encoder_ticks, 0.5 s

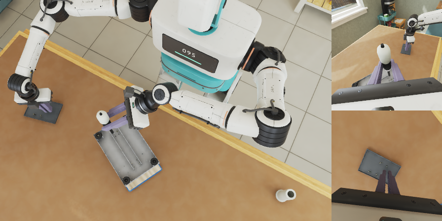R joints 88 64 -102 74 -87 76 156, 494 -481 35, 0 0 -100, -55 83 0, 8. L joints 121 15 -106 113 -115 41 70, 465 -140 288, 51 -60 -62, -77 -64 -1, 29. Torso joints 311. Base. Camera 624 176 1220, -30 -16 -94, -49 87 0
3046,2775,885,2890,1058,2915,3827,8,3426,2221,839,3334,740,2509,2841,29,311,0,0,2048

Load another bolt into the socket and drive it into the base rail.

3041,2776,886,2888,1060,2910,3825,9,3425,2222,840,3335,737,2509,2843,0,311,0,0,2048
